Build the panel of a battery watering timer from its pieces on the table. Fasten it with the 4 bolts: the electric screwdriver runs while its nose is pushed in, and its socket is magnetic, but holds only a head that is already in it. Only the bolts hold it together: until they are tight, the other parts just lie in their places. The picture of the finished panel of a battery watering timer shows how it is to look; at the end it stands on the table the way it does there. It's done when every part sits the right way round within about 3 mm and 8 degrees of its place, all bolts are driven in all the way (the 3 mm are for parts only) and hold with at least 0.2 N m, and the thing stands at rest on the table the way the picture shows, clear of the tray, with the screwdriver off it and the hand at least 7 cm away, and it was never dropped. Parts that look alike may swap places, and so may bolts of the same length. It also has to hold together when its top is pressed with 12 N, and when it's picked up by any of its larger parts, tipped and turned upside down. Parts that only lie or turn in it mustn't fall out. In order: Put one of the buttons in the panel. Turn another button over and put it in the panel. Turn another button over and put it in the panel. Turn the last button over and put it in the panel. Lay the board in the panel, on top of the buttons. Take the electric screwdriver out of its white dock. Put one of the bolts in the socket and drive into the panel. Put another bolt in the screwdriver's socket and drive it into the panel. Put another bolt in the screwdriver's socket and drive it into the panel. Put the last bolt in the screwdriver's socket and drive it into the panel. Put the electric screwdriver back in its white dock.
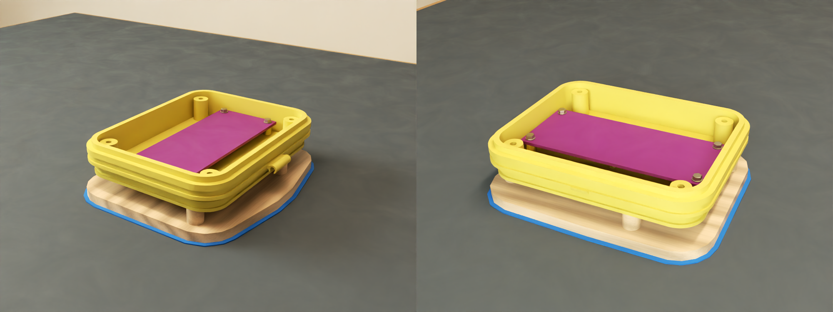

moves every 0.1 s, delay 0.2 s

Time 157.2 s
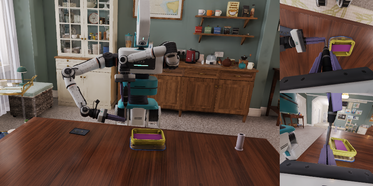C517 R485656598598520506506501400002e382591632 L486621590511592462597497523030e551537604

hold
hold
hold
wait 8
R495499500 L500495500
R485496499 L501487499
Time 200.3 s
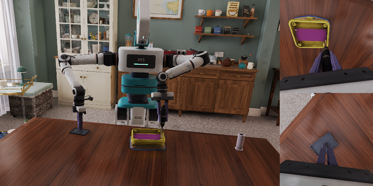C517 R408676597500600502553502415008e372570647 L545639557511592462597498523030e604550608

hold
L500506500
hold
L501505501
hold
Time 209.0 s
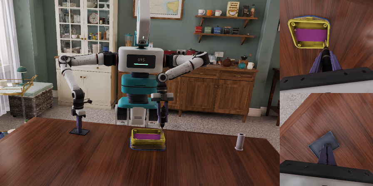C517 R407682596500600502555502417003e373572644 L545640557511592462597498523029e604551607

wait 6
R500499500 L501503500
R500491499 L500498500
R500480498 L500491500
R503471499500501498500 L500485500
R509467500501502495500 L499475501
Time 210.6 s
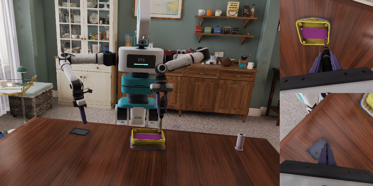C517 R420664596522597503547492412003e371569652 L542624559511592462597498523029e604544609

R549495502507510472500 L457490524
R549495502508510472500 L457490524
R547495502509509472500e505510484 L456489523
R545494502509508472500 L455488523
R544493501510507473500 L454489524
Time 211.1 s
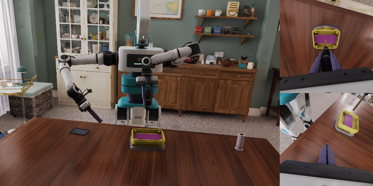C517 R447661597569572506523486404003e371571649 L519618572512592462597497523029e587537604

R544492502511506474500 L454490526
R542492502510505476500 L455491525e455493504
R537494501507504482500e512521483 L458492523
R531496501505502489500 L464494519
R527498500503501494500 L479501511
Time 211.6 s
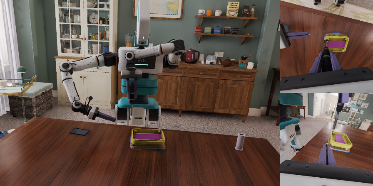C517 R471657598595531506507497400003e377583639 L494613586512592462597497523029e562533604

R524500501502501496500 L492507504
R519500501 L498506500
R514501501500500499500
R507500500
hold
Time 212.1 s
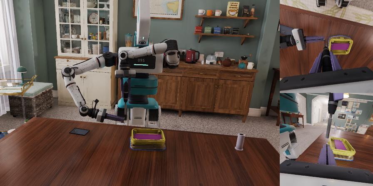C517 R484656598598521505505500400003e382589633 L486614590511592462597497523029e552534605

R500500500
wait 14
L500503500
L500510499
L500512498
L500510499
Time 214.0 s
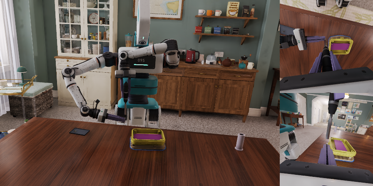C517 R485656598598521505505500400003e382590632 L486614590511592462597497523029e552534605

L500506499
L500504500
L500504500
L500504500
L500504500
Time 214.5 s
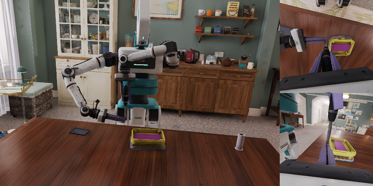C517 R485656598598521505505500400003e382590632 L486620589511592462597497523029e551536604

L500505501
L500505501
hold
L500501500
L500499500
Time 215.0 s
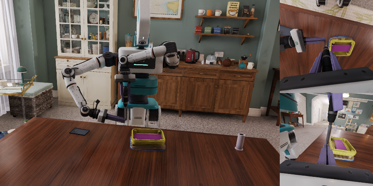C517 R485657598597522505505501400003e382590632 L486621589512592462597497523029e551537604

L499499500
hold
L500500500
hold
hold
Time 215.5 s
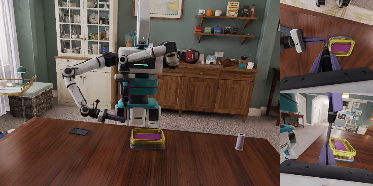C517 R485656598598521505505500400003e382590632 L486621589512592462597497523029e551537604

hold
R500500500500500500517
hold
hold
hold
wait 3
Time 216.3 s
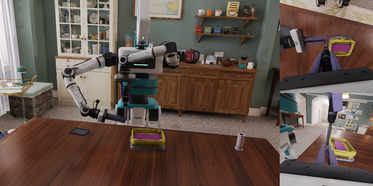C517 R485656598598521505505500400020e382590632 L486621589512592462597497523029e551537604

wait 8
R497499500 L500496501
R487497500 L501488500
R476496500502500501490 L503484495
R467496499506501503500 L510490482
R464498499512503507500 L516498469
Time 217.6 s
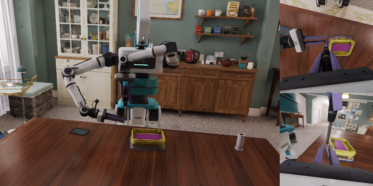C517 R482655598598521505505501400020e381589633 L486619589511592462597497523029e551536604

R467501499520506512500 L521505462
R472504501525508515500e491477509 L524507460
R474506501526510516500 L524507459
R475506501526513516500 L522508460
R476506501526514516500 L519512467
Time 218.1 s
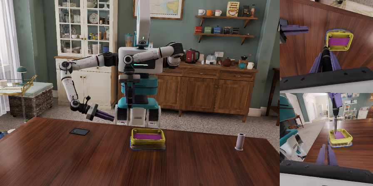C517 R465654598594535505494529405009e375579640 L495618573511592462597497523029e562538601

R476505501525515516500 L514515477
R475505501524517516500 L507519486
R474504501523518516500 L501520493
R473505500522519516500e495496516 L500518498
R473505500521521516500 L501513500e497505499
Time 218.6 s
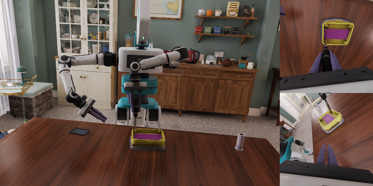C517 R452657597580559504457562435009e372571647 L504626557511592462597498523029e568545599

R473504501520522516500 L501506501
R473504501518523516500
R473504501517524516500
R473504500515526516500
R474504500514527516500
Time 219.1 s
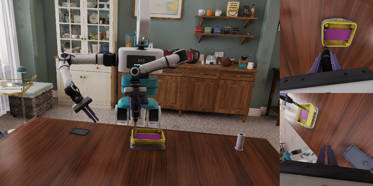C517 R438660596561579502422560485009e370569654 L504632556511592462597497523029e567548598

R474504501513527516500 L500499500
R473504501511527516500
R473504501509528516500
R473503501507529515500
R472503501506529515500
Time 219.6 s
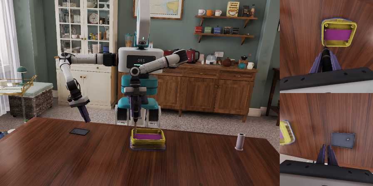C517 R423663595535594500414532540009e369569658 L504632556511592462597497523029e567548598

R472505501504529515500
R475510500502527514500
R481519500501520511500
R488524500501513507500
R494522500
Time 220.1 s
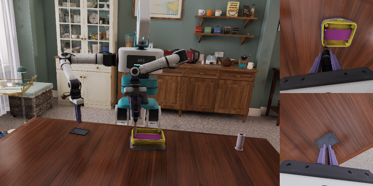C517 R407666595507600498443506582009e369569658 L504632556511592462597497523029e567548598

R499516500500502501500
R500508500
R500502500
hold
hold
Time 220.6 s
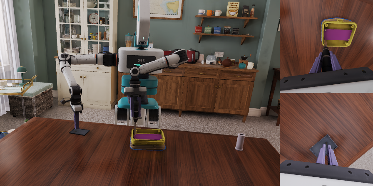C517 R404676595501600499454501589009e371570652 L504632556511592462597497523029e567548598

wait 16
R501502500500498500500 L500501500
R501507500500496500500 L500505500
R501510500500496500500 L500507499
R500509500500497500500 L501506499
R500507500 L501503500
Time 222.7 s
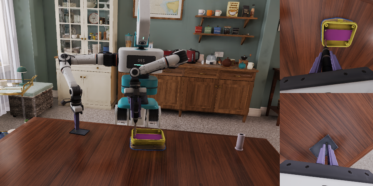C517 R404678594501600499450502587009e371570652 L504634556511592462597497523029e567548598

R501507501 L501502500
R500506501499500500491
L500502500
R500500500 L500502501
hold
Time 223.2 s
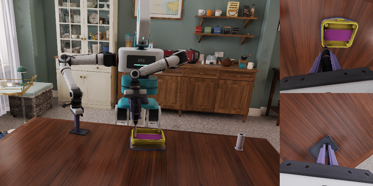C517 R404682595501600498449502586009e371571649 L504636556511592462597497523029e567550598

hold
hold
hold
hold
hold
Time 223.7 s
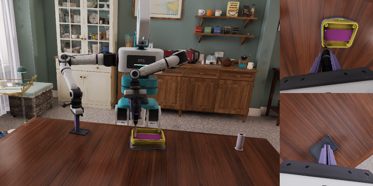C517 R404682595501600498449502586003e371571650 L504636556511592462597497523029e567550598

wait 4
L499501500
L498501500
L497501500
L497501500
L499499500
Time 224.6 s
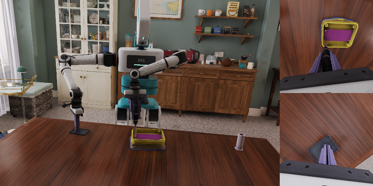C517 R404682595501600498449502586003e371571649 L504637556512592462597497523029e566550598

L501499500
hold
hold
hold
hold
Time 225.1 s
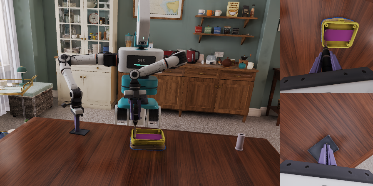C517 R404682595501600498449502586003e371571650 L504637556511592462597497523029e566550598

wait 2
R500497500
R501488500 L500502500
R502477500 L500504500
R504468501501497498500 L500505501
R508465501501491495500 L500504501
R516473500500482491500 L500506501
R523483499499475487500 L500506501
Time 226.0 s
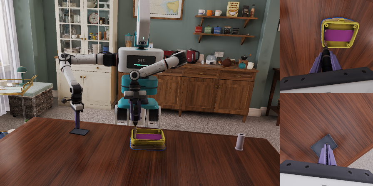C517 R405672595502600498447503585003e370569655 L504638555512592462597497523029e566551598

R526492498497472485500 L500506500
R526498497495471484500
R525499498493471484500
R525497498492472484500
R524497499490473484500
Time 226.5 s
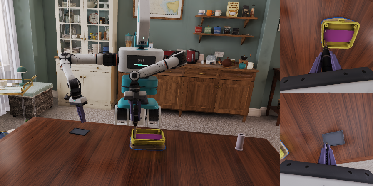C517 R418663595526597499418522553003e369569658 L504639556512592462597497523029e566551598

R524498500488473484500
R524499501487473484500
R525498500485474484500 L500505501
R526497499484476483500
R526496499483477484500 L500505500
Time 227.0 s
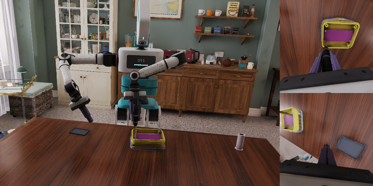C517 R432661596553585502415553499003e370570656 L504639556512592462597497523029e566551598

R526496499481477484500e503502488 L500506500
R525496500479478483500
R524497500478480483500
R524498499477482484500
R525497498476483484500 L500505500
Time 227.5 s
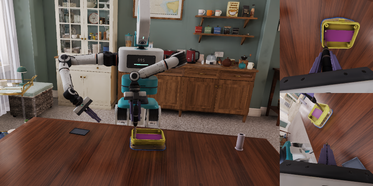C517 R446658597575566504446565446003e371572650 L504639556512592462597497523029e566551597

R525496499475484483500
R524495499475486483500 L500506500
R523495499474488483500e508516487
R522496499473489484500
R520497499475491485500 L500505499
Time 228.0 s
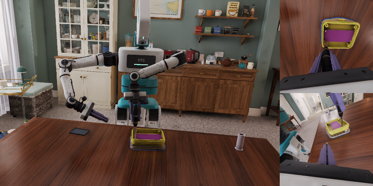C517 R458657598591542505486541410003e374579643 L504640556512592462597497523029e566552597

R516497500481494488500
R511498500487497492500 L500505500
R505499499
R501500499498500499500
R500500500
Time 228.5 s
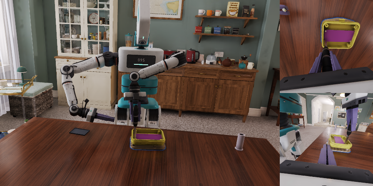C517 R467656598598521506506502400003e378588639 L504640555512592462597497523029e566552597

hold
hold
hold
hold
hold
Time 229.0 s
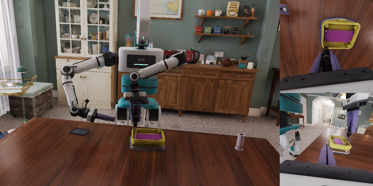C517 R467656598598520506506500400003e378588639 L504640556512592462597497524029e565552597

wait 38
L500503500
R503500499 L500498500
R506500500 L500491500
R509500500 L500486500
R510500501 L500478500
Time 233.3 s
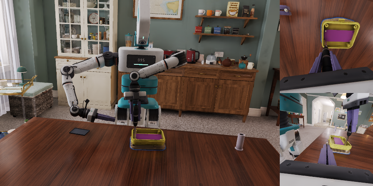C517 R468656598598520506506501400003e378588639 L504639556512592462597497523029e566551597

R510500502 L500471501
R510500501 L498464504
R510500501 L492466515
R510501502 L486472528
R511501501 L481479537
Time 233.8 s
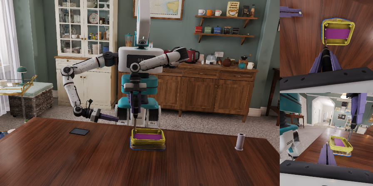C517 R474656598598520506506501400003e379589638 L503624557511592462597498523029e568544599

R511500500e503500493 L479483541
R510500500 L479486541
R509500500 L480487540
R510500501 L481488536e480488508
R510500501 L483492532
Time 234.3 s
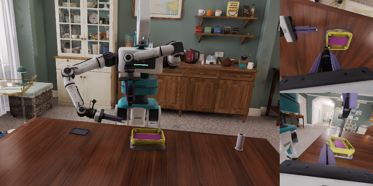C517 R480656598598520506506501400003e380590635 L493614578511592462597497523029e561536602

R508500500 L489500521
R507499500 L495506509
R506500500 L499505502
R504500500
hold
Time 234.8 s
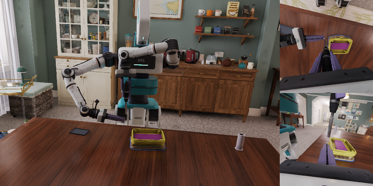C517 R484656598598520506506501400003e381591634 L487613590512592462597497523029e553533605

hold
L500500500
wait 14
L499501500
L499507501
L499511501
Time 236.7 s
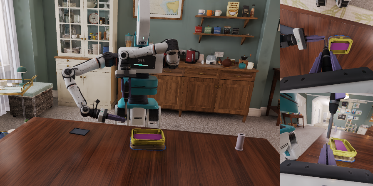C517 R485656598598520506506501400003e382592634 L487613590511592462597497523029e553533605

L499510501
L500507501
L500504501
L500503501
L500503500
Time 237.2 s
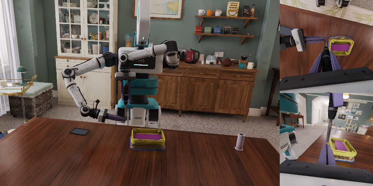C517 R485656598598520506506501400003e382592634 L487618590512592462597497523029e552535604

L500504500
L499505499
L499506499
R501497500500499499500 L499506500
L499504501
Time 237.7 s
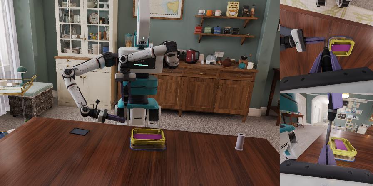C517 R485657598598521505505501400003e382592634 L486620590511592462597497523029e551536604

hold
hold
L499500500
L499498500
hold
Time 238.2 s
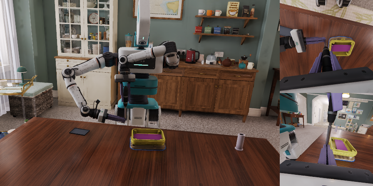C517 R485657598598521506506501400002e382592633 L486621590512592462597497523029e550537604

hold
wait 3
R500500501500500500518
hold
hold
hold
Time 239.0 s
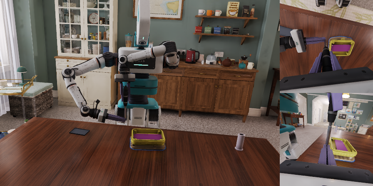C517 R485656598598521506506501400002e382592633 L486620590512592462597497523029e550537604

hold
hold
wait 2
R500500500
hold
hold
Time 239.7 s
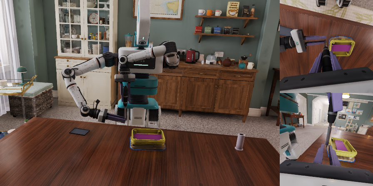C517 R485656598598521506506501400020e382592634 L486621590511592462597497523029e550537604

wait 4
R495499500 L501494500
R485497499 L502486501
R472496498 L511484499
R459495498 L526491495
R454496497 L538499491
R455499497 L544504487
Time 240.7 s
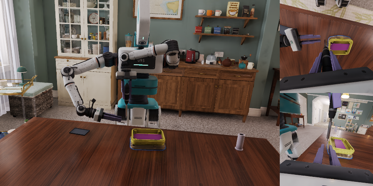C517 R476655598598521506506501400020e380590636 L489616589511592462597497523029e553535604

R463501498e497494504 L546506486e543499501
R474501499 L546505486
R485500499 L547503486
R494500500 L548504485
L550505485
